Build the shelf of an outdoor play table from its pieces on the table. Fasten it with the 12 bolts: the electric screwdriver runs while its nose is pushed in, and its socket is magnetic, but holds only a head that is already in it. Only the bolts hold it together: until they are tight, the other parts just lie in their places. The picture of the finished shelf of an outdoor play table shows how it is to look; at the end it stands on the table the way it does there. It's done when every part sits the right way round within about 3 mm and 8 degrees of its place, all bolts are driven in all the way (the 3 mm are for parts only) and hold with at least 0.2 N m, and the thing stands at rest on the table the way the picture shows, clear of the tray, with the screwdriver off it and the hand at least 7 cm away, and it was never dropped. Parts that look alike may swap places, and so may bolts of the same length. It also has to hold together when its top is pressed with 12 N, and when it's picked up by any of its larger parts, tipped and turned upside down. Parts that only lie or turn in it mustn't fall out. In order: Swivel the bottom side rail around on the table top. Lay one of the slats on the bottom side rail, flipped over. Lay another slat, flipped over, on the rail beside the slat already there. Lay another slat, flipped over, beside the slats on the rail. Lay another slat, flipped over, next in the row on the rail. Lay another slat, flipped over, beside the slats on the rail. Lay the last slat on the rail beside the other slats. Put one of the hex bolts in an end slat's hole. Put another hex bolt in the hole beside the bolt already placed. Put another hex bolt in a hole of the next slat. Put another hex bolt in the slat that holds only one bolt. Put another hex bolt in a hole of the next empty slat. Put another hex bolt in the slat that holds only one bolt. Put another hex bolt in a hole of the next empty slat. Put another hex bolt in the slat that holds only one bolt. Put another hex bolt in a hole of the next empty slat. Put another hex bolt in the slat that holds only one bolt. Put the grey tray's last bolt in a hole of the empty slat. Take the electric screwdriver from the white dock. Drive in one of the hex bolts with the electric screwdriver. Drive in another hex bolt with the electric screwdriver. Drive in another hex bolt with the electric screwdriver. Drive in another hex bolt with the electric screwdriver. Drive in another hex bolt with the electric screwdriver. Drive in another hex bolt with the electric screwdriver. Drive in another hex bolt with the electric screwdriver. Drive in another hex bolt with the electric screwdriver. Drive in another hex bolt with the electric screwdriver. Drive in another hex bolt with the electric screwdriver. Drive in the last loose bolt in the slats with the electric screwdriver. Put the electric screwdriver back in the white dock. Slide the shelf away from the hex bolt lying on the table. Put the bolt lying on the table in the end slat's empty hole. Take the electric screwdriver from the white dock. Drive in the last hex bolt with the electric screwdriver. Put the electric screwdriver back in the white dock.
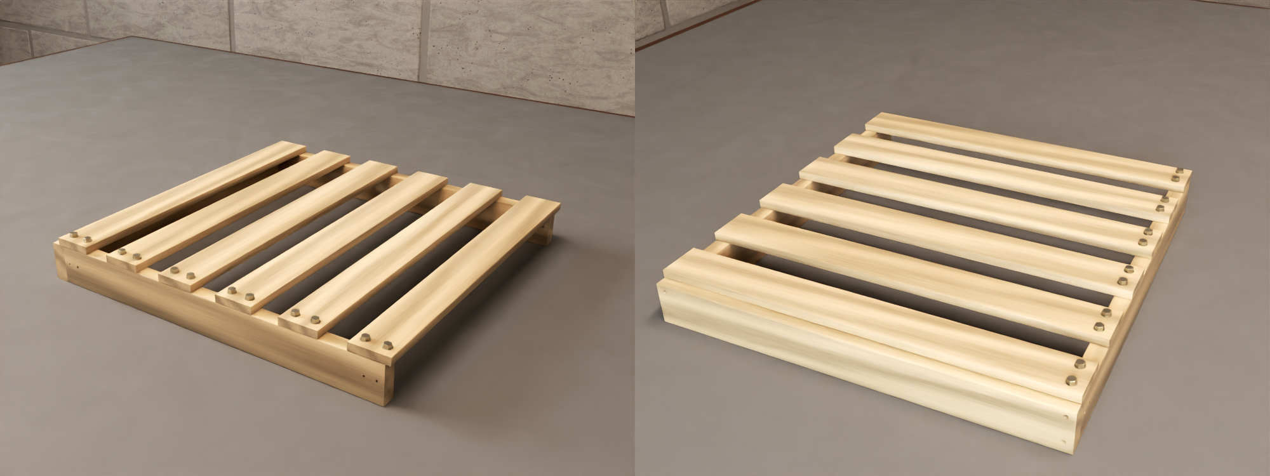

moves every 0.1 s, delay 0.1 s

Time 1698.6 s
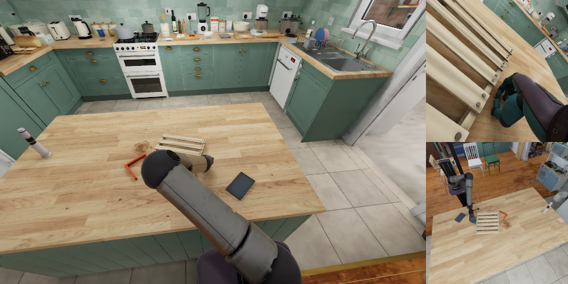C545 R489703395500600503508497600000t517539606i519556608m506543574r490540566l479539559e470586310

hold
Rt500499500i500499500
Rt501501498i501498498m500500499r500500499l500500499
Rm500500497r500500497l500500497
Rt500503499i500497499
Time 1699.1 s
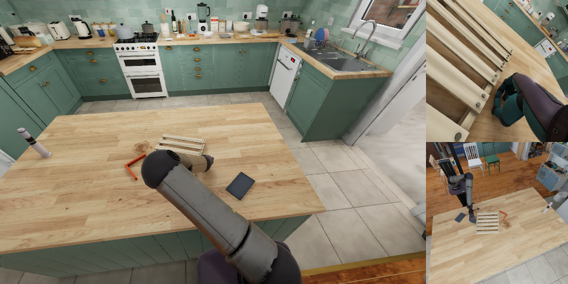C545 R489703395500600503508497600000t517540606i519553608m506543573r490540565l479539559e471586310

Ri500498499m500500497r500500497
Rm500500497l500501498
R501499499t500502499r500501498
R501498499m500501498
R501496499l501500499
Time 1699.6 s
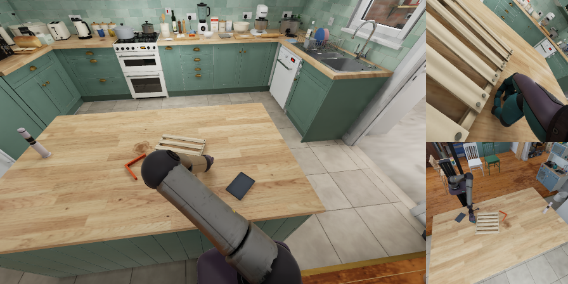C545 R489703395500600503508497600000t517540606i519553608m506543568r490541561l478540555e470586310

R501493500r499501499
R502491500
R502490500
hold
R501496499
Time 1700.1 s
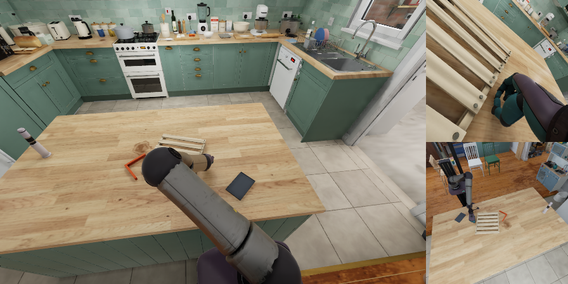C545 R489700395500600503508497600000t517540606i519553608m506544568r490541560l479540554e472583310

hold
hold
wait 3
R501498498500498500500
R502496497500496500500
R507493494500491500500e498499496
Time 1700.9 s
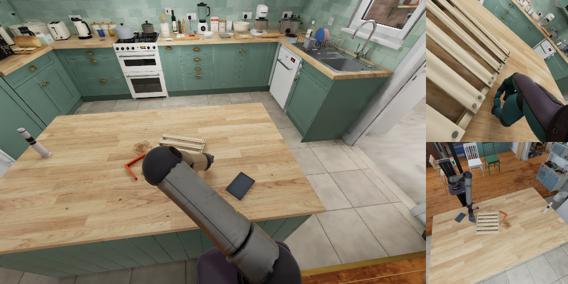C545 R489699395500600503506497600000t517540606i519553608m506544568r490541560l479540554e472582310

R512492490500484500500e496502496
R519492488500475500500
R525494487500468500500e502511511
R531497488500464500500
R535499490500463501500
